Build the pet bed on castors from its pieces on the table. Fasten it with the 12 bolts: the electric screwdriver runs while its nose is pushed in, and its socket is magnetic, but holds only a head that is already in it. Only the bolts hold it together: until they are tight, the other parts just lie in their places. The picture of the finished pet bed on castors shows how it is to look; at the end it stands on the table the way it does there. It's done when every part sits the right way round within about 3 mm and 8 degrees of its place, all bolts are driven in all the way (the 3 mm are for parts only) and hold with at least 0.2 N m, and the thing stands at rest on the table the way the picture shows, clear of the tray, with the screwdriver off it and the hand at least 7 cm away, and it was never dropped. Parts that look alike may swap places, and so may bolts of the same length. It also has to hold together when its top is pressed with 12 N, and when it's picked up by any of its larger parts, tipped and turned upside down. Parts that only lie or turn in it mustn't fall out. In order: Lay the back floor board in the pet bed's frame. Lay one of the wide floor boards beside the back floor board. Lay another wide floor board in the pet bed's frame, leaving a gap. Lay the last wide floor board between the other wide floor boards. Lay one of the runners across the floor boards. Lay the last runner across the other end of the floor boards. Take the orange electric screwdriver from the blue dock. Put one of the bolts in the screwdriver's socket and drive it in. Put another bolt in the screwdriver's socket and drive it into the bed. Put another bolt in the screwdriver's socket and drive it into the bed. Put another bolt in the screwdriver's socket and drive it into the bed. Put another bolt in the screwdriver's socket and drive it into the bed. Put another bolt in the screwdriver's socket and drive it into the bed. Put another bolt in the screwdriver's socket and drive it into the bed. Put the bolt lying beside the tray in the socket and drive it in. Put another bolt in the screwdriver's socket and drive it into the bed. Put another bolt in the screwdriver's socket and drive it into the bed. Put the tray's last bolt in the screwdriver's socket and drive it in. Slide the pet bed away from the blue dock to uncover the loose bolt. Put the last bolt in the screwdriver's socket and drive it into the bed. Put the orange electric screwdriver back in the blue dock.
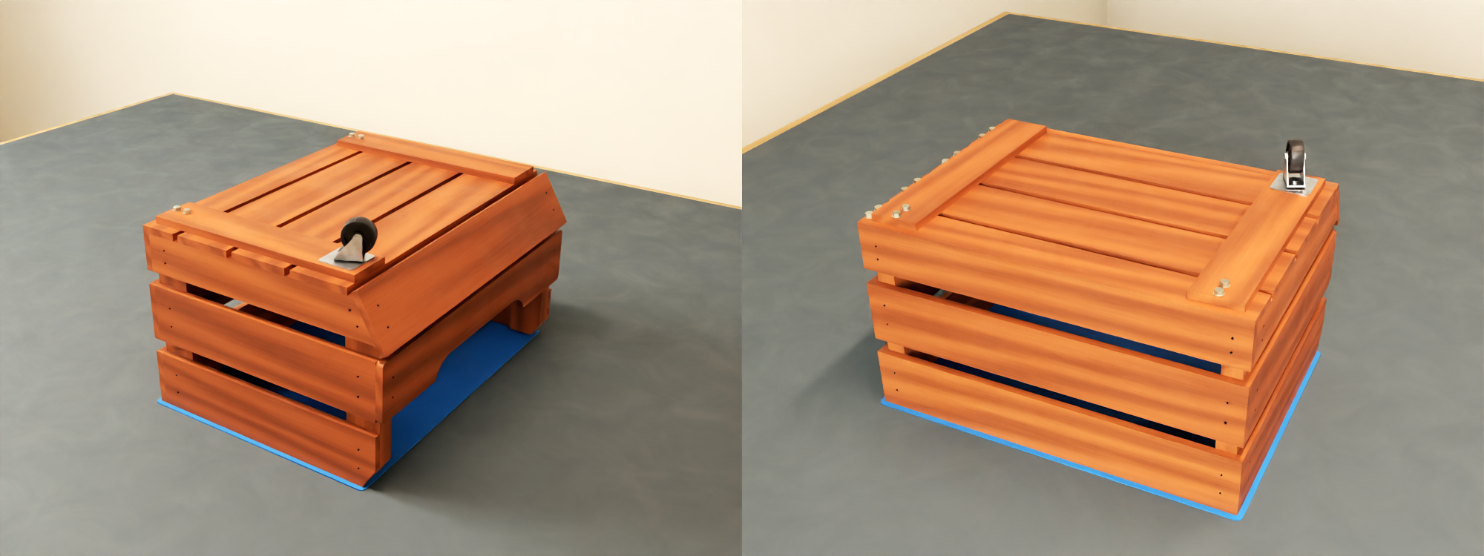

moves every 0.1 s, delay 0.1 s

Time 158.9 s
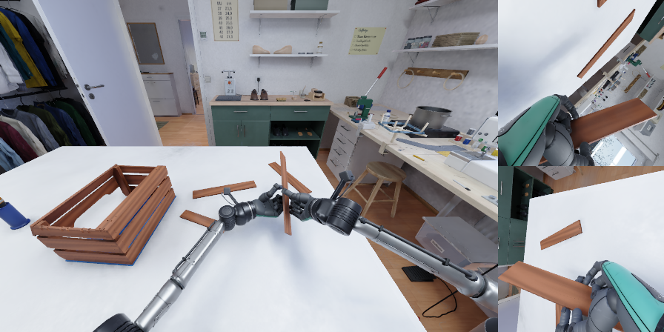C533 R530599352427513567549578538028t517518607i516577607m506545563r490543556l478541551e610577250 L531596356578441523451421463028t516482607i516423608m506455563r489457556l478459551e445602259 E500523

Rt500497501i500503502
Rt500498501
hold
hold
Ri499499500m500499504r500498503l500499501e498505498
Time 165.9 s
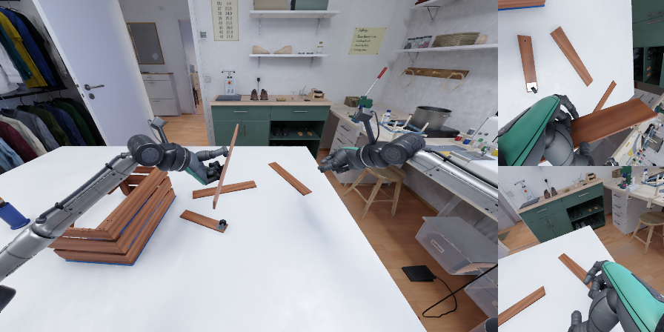C533 R559575361432570522544515588031t516515608i515579609m506544574r490540566l479539560e616559253 L479565353590513542529410467027t516481607i516423608m506455563r489457556l478459551e395571264 E500523

R513482497506483480500 L451489497497495522500
R513482495505484479500 L451490496497495522500
R513483492505484479500 L452491495498495522500
R513483486506484480500 L452491495498495522500
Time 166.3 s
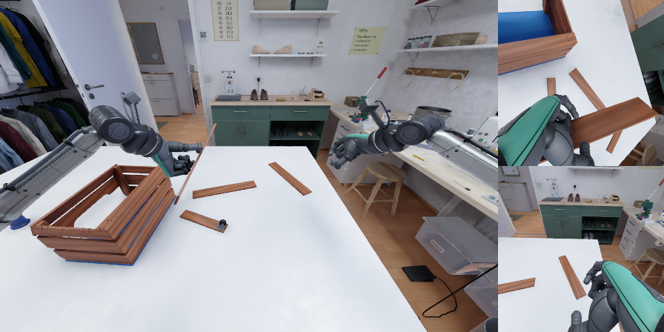C533 R565568358451586514523498597031t516515608i515579609m506544574r490540566l479539560e617555254 L458562351578541548557423473027t516481607i516423608m506455563r489457556l478459551e389561262 E500523

R513483481506483480500 L453491496497495522500e490479496
R512484478506483480500 L454495497497495522500
R512485477505484480500 L455502498497496521500
R512485477505485480500 L455510498497496521500
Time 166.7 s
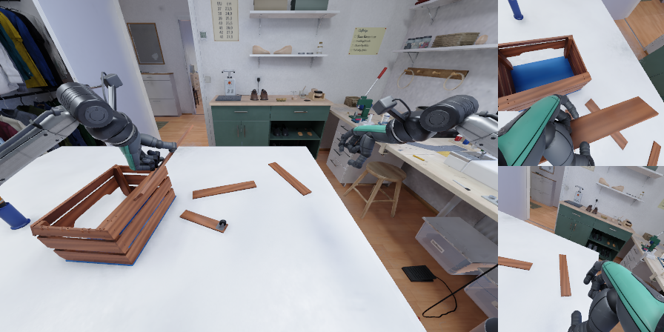C533 R571562350475596513497486599031t516515608i515579609m506544574r490540566l479539560e620551249 L438561350558563551580443480027t516481607i516423608m506455563r489457556l478459551e385554260 E500523

R511485477505485481500 L456516498498495520500
R509489482504488485500 L457519497498495520500t499496499
R506492488502492490500 L459522497498495520500
R503496494500496495500 L459522497498495520500
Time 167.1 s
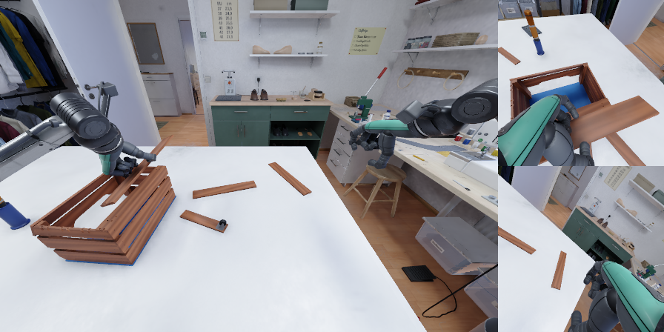C533 R576558343494598516477483596031t516515608i515579609m506544574r490540566l479539560e623547243 L419569349534578552594468487028t516482607i516423608m506455563r489457556l478459551e382553255 E500523

R501499498500498499500 L458522498498495520500t500495499
R500500500 L462522498498496518500
R500500500500500500500 L469522498499497514500e495499491
Re500497500 L480522498499497509500
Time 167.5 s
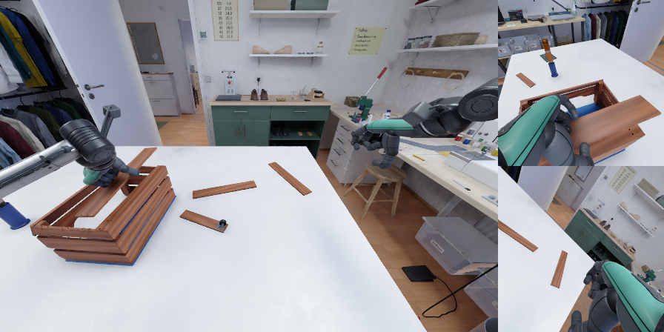C533 R576557342495599516475483595031t516515608i515579609m506544574r490540566l479539560e623547243 L402579349511585552599492492028t516482607i516423608m506455563r489457556l478459551e379553250 E500523

L490522499500498505500
L498517500
L500512499
L501505499
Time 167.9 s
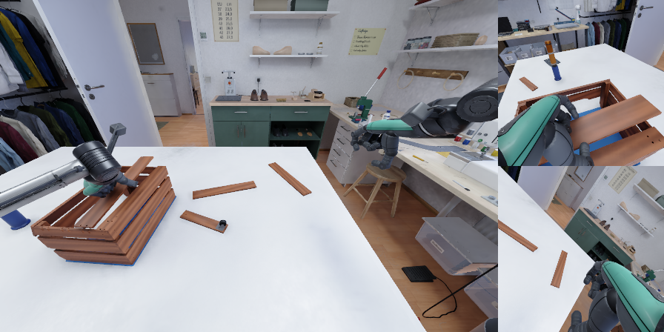C533 R576558342495599516475483595031t516515608i515579609m506544574r490540566l479539560e623546243 L400587349506585552600497494028t516482607i516423608m506455563r489457556l478459551e379555249 E500523

L500502499
hold
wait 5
Lt501494499
hold
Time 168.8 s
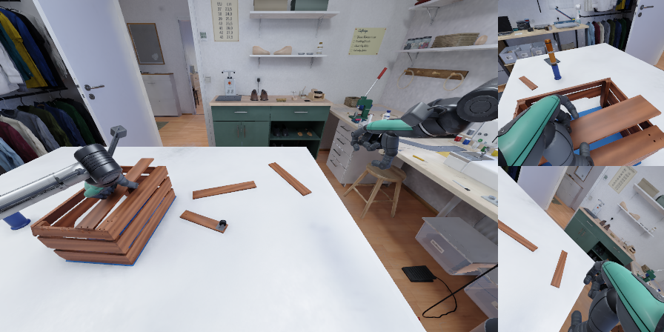C533 R576558342495599516475483595031t516515608i515579609m506544574r490540566l479539560e623546243 L400587348506585552600497494028t516482607i516423608m506455563r489457556l478459551e379555249 E500523

hold
hold
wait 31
L500500500498500500500
L501502500497500500500
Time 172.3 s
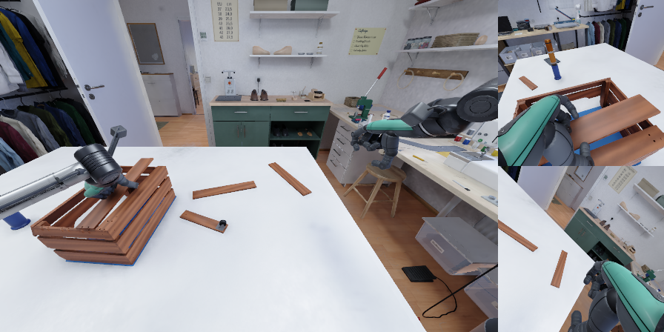C533 R576558342495599516475483595031t516515608i515579609m506544574r490540566l479539560e623546243 L400587348506585552600497494028t516482607i516423608m506455563r489457556l478459551e379555249 E500523

L501504500495501501500
L501507500494501501500
L500507500494501500500
L500506500496500500500
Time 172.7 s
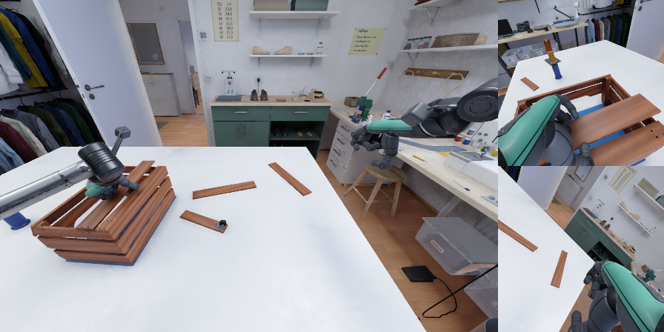C533 R576558342495599516475483595031t516515608i515579609m506544574r490540566l479539560e623546243 L400590348506589545600497494028t516482607i516423608m506455563r489457556l478459551e380556252 E500523

L500504499498500500500
L500503499
hold
hold
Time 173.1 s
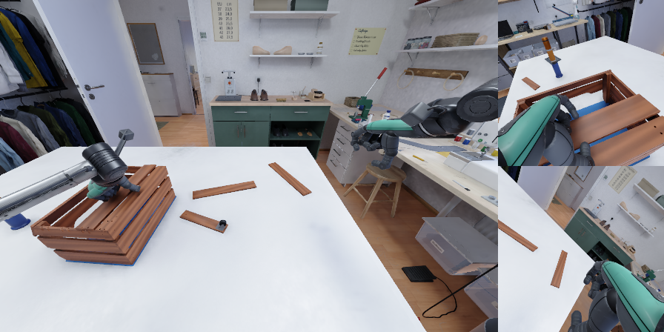C533 R576558342495599516475483595031t516515608i515579609m506544574r490540566l479539560e623546243 L400591348506590543600496493028t517482607i516423608m506455563r489457556l478459551e380556252 E500523

hold
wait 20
Lt499494498
hold
hold
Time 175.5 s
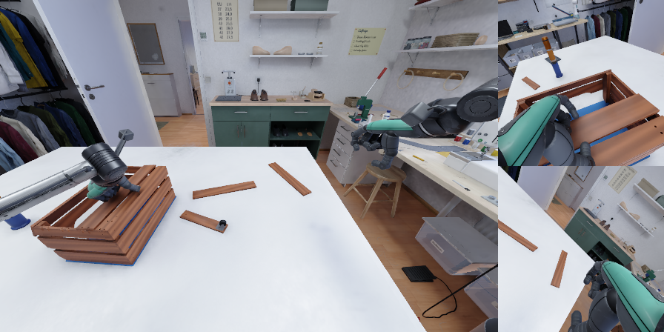C533 R576558342495599516475483595031t516515608i515579609m506544574r490540566l479539560e623546243 L400591348506590543600496493028t517482607i516423608m506455563r489457556l478459551e380556252 E500523

hold
Lt498495499
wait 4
L500499500
L500498500
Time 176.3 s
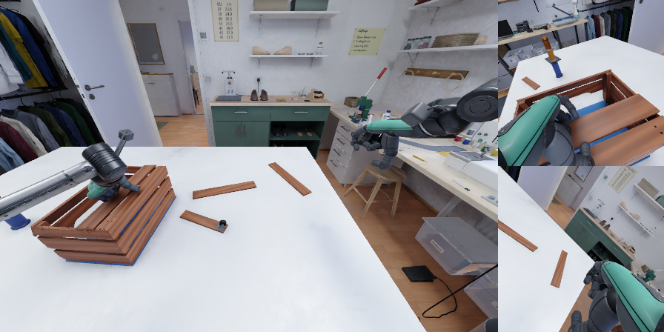C533 R576558342495599516475483595031t516515608i515579609m506544574r490540566l479539560e623546243 L400591348506590543600496493028t517482607i516423608m506455563r489457556l478459551e380556252 E500523

L500498499
L500498498500502500500
L500499499
L500500500
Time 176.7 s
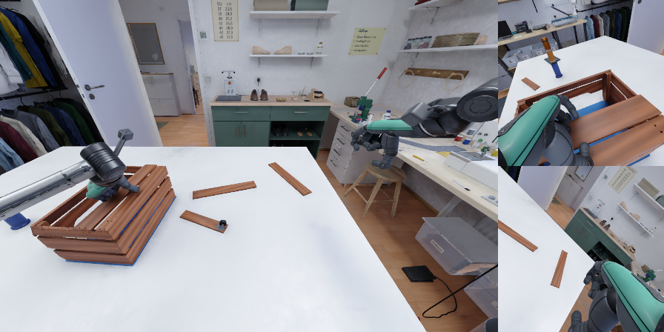C533 R576558342495599516475483595031t516515608i515579609m506544574r490540566l479539560e623546243 L400591348507590542600496492028t515482607i516423608m506455563r489457556l478459551e380556251 E500523

L500501500
L500501500
hold
Lt501495498
Lt501495499
L500501500
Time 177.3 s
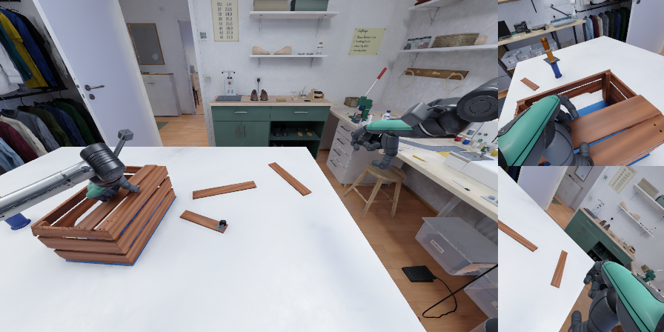C533 R576558342495599516475483595031t516515608i515579609m506544574r490540566l479539560e623546243 L400591348507590542600496492028t516482607i517423608m506455563r489457556l478459551e380556251 E500523

hold
hold
L500501500
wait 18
Lt501495499
hold
L500500500
L500498500
L500498501500499500500
L500498502500497500500
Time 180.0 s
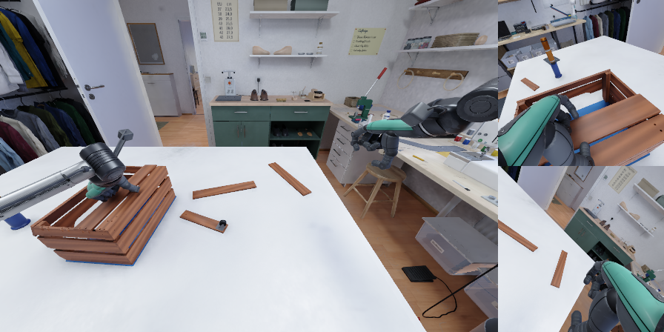C533 R576558342495599516475483595031t516515608i515579609m506544574r490540566l479539560e623546243 L400591348507590542600496492028t517482607i516423608m506455563r489457556l478459551e380556251 E500523

L500499501500497500500
L501500500
L500501500
L500502500
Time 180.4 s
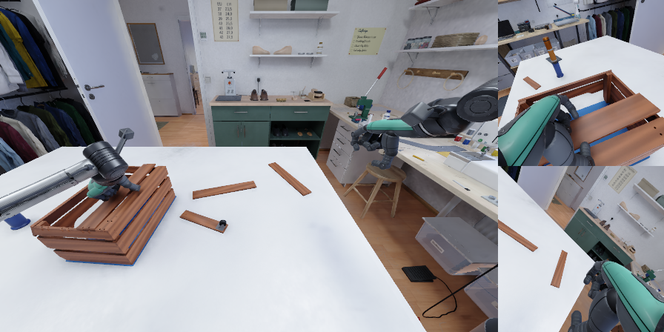C533 R576558342495599516475483595031t516515608i515579609m506544574r490540566l479539560e623546243 L400591348506590542600496495028t517482607i516423608m506455563r489457556l478459551e381556253 E500523

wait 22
Lt499495499
hold
hold
hold
hold
hold
hold
hold
hold
hold
hold
hold
hold
Li500506499
Lt500498499i500503499
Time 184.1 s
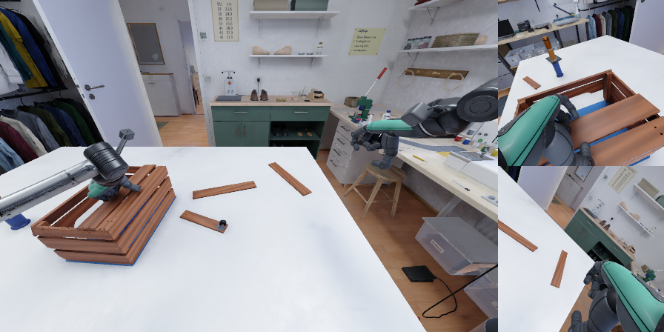C533 R576558342495599516475483595031t516515608i515579609m506544574r490540566l479539560e623546243 L400591348506590542600496495028t517482607i516423608m506455563r489457556l478459551e381556253 E500523

Lt500501500i500499500
hold
Lt499502501i500498501
Li500499500
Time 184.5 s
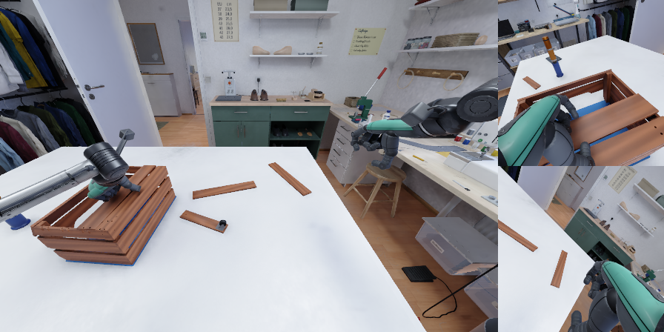C533 R576558342495599516475483595031t516515608i515579609m506544574r490540566l479539560e623546243 L400591348506590542600496495029t517483607i516422608m506455563r489457556l478459551e381556253 E500523

hold
Lt499502500
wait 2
L500499500
L500496500499500501500
L500492500497500501500
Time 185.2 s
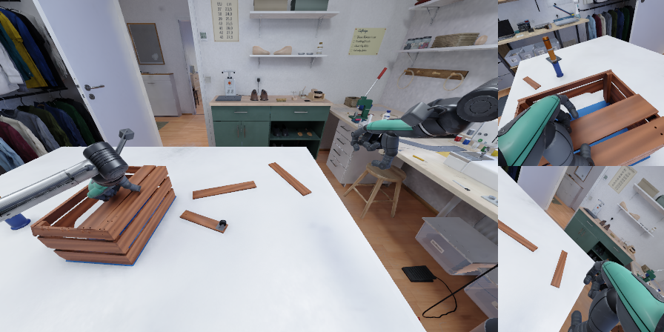C533 R576558342495599516475483595031t516515608i515579609m506544574r490540566l479539560e623546243 L400591348505591542600497494031t516485607i516422608m506455563r489457556l478459551e381556253 E500523

L500486500495500500500m500501504r501502503l500502502
L500480500493500500500m500501507r501503504l500502505
L500476500490500501500m500502508r501502508
L500473500488500501500m500500506l501501505
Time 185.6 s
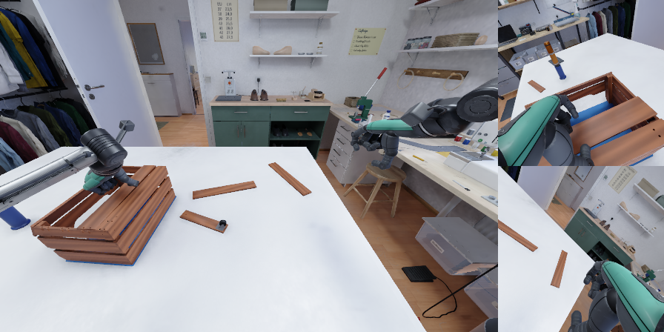C533 R576558342495599516475483595031t516515608i515579609m506544574r490540566l479539560e623546243 L400583348505594532600497495030t516485607i516422608m506457570r490460560l478461555e383555257 E500523

L501477501489500500500m500500504r500500505l501500504
L501484500492500500500l500500504
L500491500495501501500m500500502
Lr500500501l500500501
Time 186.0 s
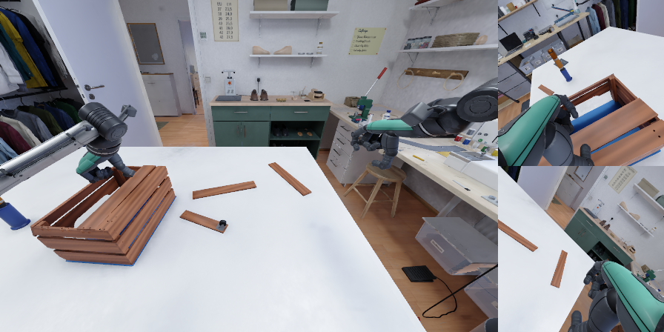C533 R576558342495599516475483595031t516515608i515579609m506544574r490540566l479539560e623546243 L400576347505598521600497495030t516485607i516422608m506457574r490460565l479461559e386552263 E500523

L500499500500500500500
hold
hold
L500500499
hold
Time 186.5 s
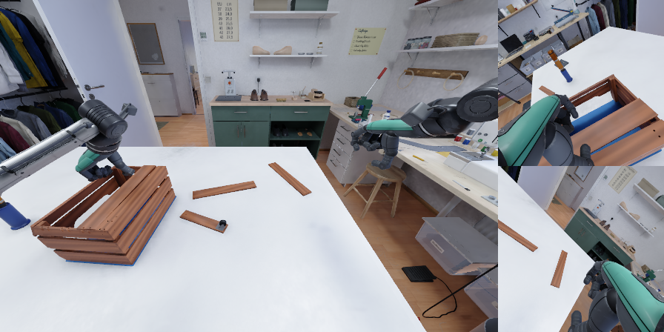C533 R576558342495599516475483595031t516515608i515579609m506544574r490540566l479539560e623546243 L400576347505598520600497495030t516485607i516422608m506457574r490460566l479461559e387552263 E500523

hold
hold
hold
hold
hold
hold
hold
L500500500
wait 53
L502500499499501499500
L508501497497503498500
